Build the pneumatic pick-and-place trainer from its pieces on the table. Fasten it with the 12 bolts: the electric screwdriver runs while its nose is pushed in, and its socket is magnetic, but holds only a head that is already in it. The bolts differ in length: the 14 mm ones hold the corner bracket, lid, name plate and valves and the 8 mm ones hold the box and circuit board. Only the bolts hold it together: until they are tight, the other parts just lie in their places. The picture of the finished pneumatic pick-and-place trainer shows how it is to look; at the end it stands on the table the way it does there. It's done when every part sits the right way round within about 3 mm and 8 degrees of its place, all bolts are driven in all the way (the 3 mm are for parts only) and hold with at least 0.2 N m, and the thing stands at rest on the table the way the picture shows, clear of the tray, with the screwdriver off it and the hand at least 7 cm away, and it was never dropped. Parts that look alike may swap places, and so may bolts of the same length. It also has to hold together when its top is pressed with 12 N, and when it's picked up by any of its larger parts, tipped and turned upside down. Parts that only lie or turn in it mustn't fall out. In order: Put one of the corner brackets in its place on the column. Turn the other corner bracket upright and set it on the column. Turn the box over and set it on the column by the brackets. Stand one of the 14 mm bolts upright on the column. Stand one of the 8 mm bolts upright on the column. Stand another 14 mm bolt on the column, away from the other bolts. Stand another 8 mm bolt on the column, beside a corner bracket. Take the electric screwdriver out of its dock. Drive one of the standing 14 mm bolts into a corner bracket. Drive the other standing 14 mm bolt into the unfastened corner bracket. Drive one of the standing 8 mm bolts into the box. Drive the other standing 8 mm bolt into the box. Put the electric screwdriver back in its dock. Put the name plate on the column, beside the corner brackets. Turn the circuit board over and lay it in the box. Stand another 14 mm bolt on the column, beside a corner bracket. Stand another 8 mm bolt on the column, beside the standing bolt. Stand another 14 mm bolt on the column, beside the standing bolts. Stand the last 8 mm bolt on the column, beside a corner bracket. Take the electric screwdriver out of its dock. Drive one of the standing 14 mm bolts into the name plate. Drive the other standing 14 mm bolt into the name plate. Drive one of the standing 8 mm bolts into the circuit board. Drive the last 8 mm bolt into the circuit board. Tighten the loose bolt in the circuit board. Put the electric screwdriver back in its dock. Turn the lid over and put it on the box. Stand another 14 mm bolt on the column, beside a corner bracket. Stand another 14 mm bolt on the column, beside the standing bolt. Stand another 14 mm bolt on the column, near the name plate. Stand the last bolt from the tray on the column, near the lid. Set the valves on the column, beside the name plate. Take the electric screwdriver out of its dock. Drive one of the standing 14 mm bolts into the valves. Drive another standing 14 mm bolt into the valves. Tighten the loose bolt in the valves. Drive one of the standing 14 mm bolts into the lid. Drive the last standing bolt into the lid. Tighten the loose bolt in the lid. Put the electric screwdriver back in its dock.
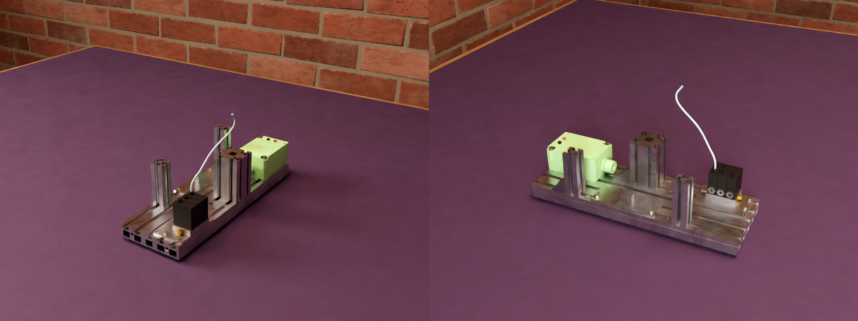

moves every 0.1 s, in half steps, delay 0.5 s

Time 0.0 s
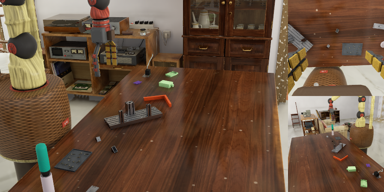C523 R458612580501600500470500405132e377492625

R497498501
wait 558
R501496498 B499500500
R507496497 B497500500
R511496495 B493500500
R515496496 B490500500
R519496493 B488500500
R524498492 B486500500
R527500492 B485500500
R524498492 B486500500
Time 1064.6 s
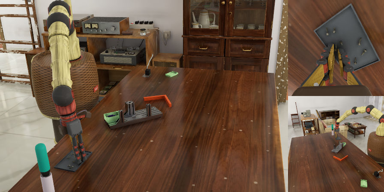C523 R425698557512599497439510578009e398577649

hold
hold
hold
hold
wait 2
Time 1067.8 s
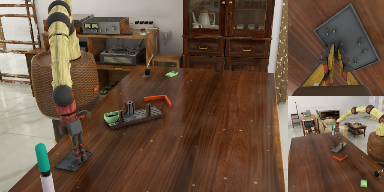C523 R425698557511599497439510578010e398577650

hold
hold
hold
hold
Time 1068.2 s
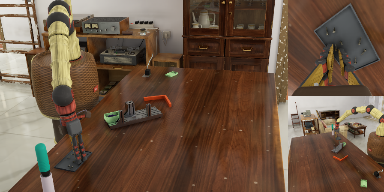C523 R425698557512599496439510579013e398577650

hold
hold
hold
hold
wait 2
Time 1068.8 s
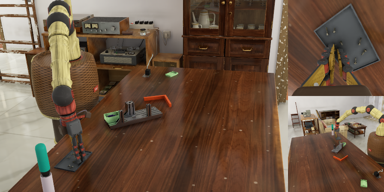C523 R425698557512599496439510579007e398577650

R497494505504500498500
R494494508507500497500
R493494507507502500500
R494496508503500502500
R495496511499500504500
R495496511498500506500
R493494510501500506500
R496496507502500504500
R497496505503500502500
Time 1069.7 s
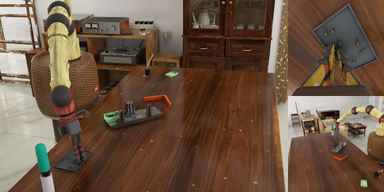C523 R424698557512599500440507579007e397578649

hold
hold
hold
hold
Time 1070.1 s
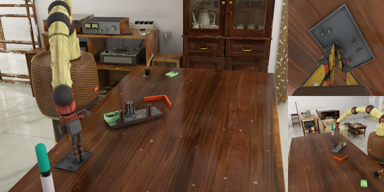C523 R423698559508600501439504579007e398577649

hold
hold
R499496502500500500503
hold
hold
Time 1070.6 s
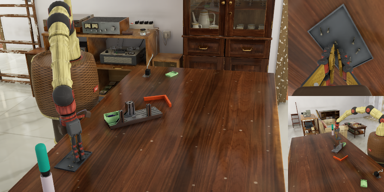C523 R423698559508600502439503579007e398578649

hold
hold
hold
hold
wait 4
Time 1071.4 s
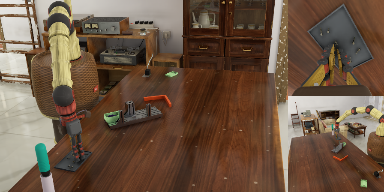C523 R423698559508600502439503579007e398578649

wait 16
R498496503498500499500
R498492503496504499500
R495490504493506500500
hold
hold
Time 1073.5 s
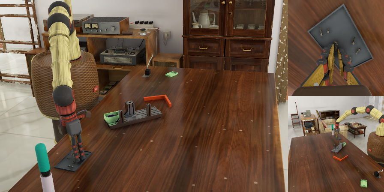C523 R423698559508600502439503579010e398578649

R499496502
hold
hold
hold
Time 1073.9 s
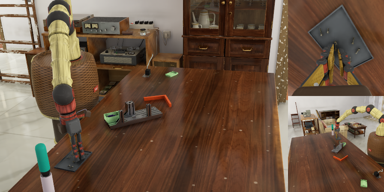C523 R423697559508600498441506581010e398575650

R498494503498502499500
hold
R499496502500500500500
hold
hold
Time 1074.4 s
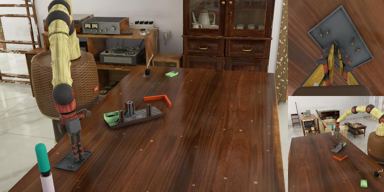C523 R423697559508600498441506581010e398575650

hold
hold
hold
hold
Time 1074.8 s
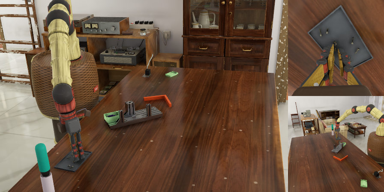C523 R423698559508600498442506581010e398575650

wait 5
R499494502500508500500
R500494500501520498500
R503496499501526498500
R502498501501526498500
R502496501499518497500
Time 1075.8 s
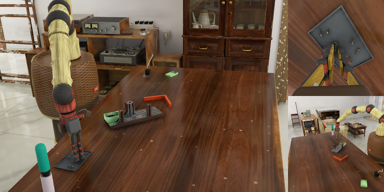C523 R423697559508600498442506581010e398575650

R499496502
hold
R498496503500500500500
hold
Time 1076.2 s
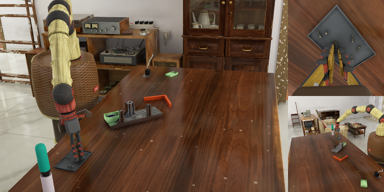C523 R423698559509600498457506590010e398575650

R499494502
hold
hold
hold
hold
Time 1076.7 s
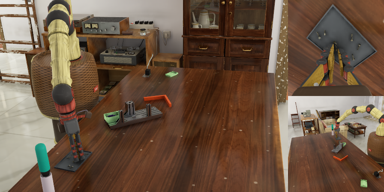C523 R423698558509600498458506591010e398575650

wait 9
R498496503500498500500
R499496504499488502500
R498496506499474502500
R500496507499468502500
R498496506499472502500
R499496504499482502500
hold
